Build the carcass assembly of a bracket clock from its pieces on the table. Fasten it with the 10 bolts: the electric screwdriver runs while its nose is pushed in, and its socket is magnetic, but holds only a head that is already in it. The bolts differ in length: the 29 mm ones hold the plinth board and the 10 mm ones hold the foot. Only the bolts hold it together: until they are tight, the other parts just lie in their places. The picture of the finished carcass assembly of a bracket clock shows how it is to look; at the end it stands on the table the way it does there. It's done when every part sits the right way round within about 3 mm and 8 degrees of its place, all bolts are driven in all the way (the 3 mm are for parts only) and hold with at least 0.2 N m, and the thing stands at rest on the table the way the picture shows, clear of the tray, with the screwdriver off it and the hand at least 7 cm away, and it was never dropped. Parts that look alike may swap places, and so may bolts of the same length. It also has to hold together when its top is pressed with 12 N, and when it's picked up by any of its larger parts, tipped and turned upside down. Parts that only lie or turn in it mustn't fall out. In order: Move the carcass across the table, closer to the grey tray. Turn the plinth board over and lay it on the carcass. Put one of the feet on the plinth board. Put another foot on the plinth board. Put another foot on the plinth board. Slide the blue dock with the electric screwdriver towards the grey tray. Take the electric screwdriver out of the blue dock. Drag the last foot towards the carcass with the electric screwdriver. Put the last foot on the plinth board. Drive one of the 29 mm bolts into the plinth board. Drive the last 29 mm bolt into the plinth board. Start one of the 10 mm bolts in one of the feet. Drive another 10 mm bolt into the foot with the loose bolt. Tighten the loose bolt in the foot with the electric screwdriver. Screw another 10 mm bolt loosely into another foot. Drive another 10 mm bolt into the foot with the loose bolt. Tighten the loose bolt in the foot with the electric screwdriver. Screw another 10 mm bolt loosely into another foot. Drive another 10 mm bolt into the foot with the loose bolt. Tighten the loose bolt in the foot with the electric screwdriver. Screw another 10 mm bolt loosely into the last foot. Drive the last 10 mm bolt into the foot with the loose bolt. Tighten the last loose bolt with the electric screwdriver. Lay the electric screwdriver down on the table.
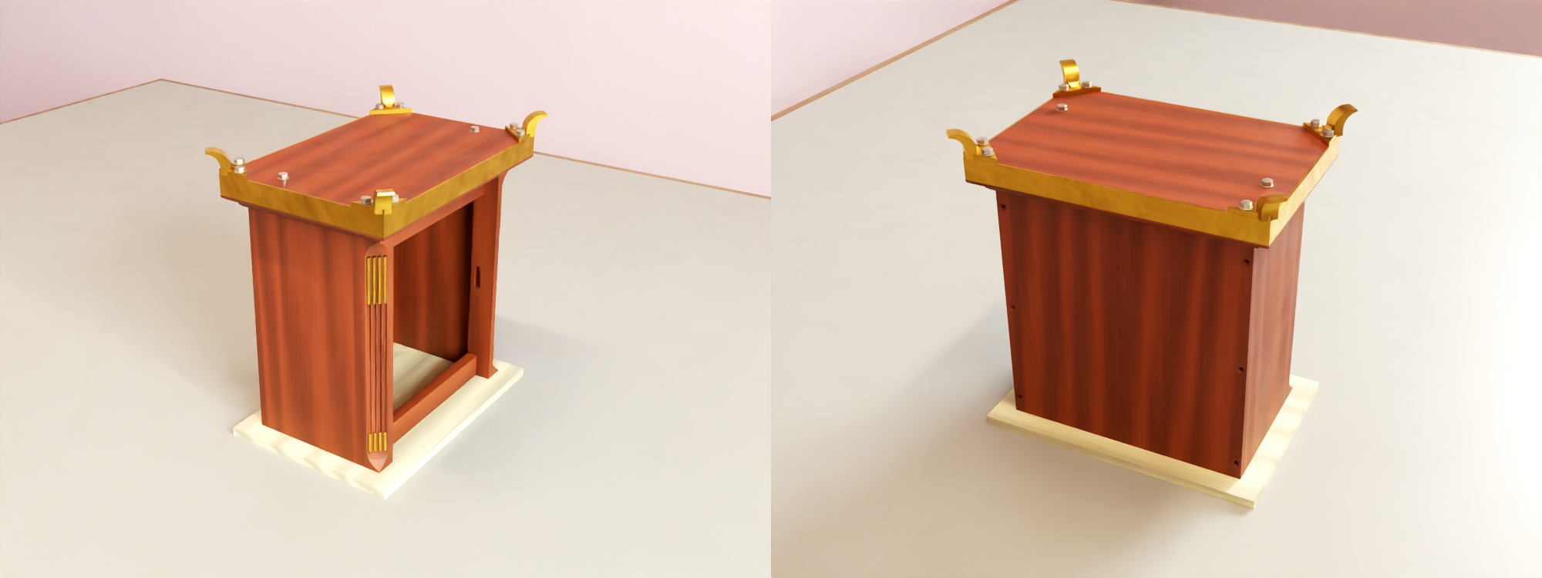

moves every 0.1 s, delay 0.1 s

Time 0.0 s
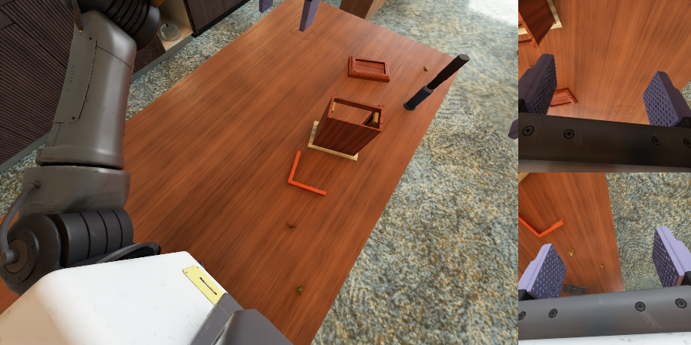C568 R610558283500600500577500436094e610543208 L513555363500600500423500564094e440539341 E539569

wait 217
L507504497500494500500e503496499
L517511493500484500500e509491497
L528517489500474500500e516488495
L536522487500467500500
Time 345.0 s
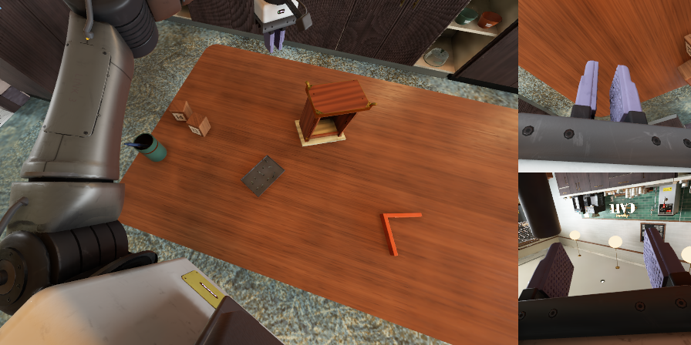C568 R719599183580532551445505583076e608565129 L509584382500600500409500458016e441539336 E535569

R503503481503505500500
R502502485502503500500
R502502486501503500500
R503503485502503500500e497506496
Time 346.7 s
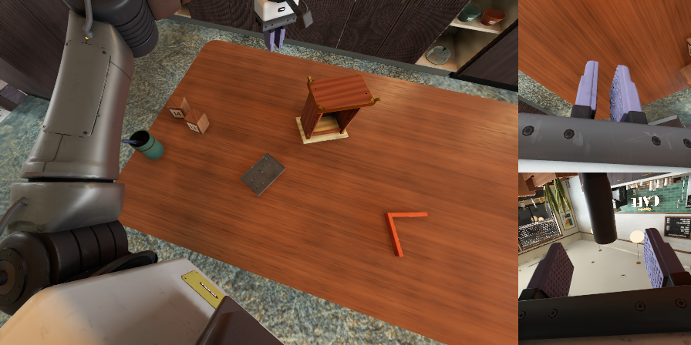C568 R721600169585529543455500590076e606566125 L509583383500600500409500458016e442538336 E535569

R500532500e500533500 L500532500e500532499
R500534500e500536499 L500534500e500535499
R500535499e500538499 L500535500e501537498
R501536500e500539499 L499535500e502537496
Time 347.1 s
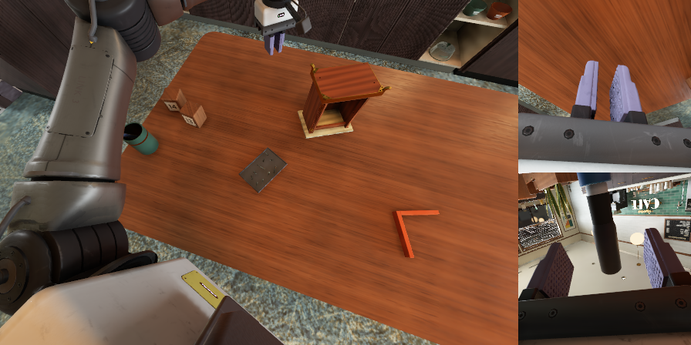C568 R721603169586529543455500590076e606568125 L509586383499600500409499458016e441542337 E535569

R501536500e500538500 L499534500e502535495
R500533501e500535499 L500531500e503532494
R501528500e500532499 L500526499e504528493
R502523500e501529499 L500521499e504523492
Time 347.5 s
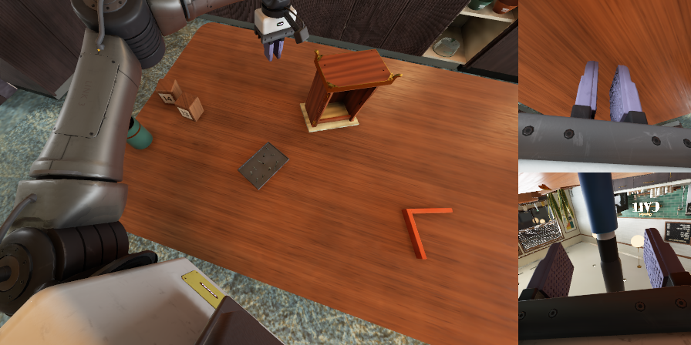C568 R721607169586530542456500590076e606572126 L509590383499600500409499458016e441546338 E535569

R503516500e501523499 L500515500e504517492
R502509501 L500508500e504511493
Le503506494
Re501499499 L500500500
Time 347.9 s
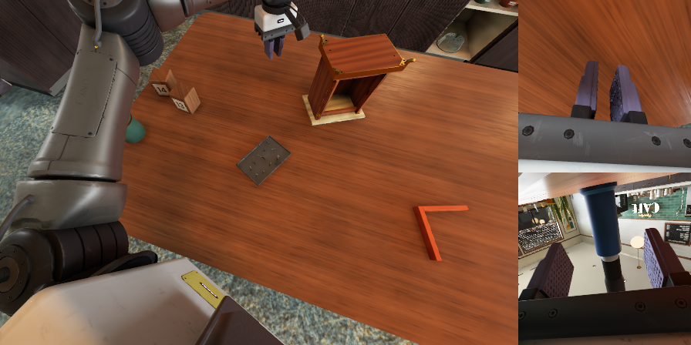C568 R721604169586529543455500590076e606571125 L509587383499600500409499458016e441543337 E535569

Le502500497
hold
hold
hold
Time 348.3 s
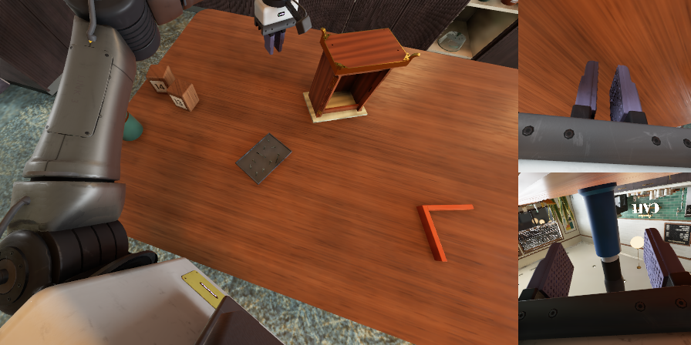C568 R721602169585529543455500589076e606568125 L509585383499600500409499458016e441540337 E535569

hold
hold
hold
hold
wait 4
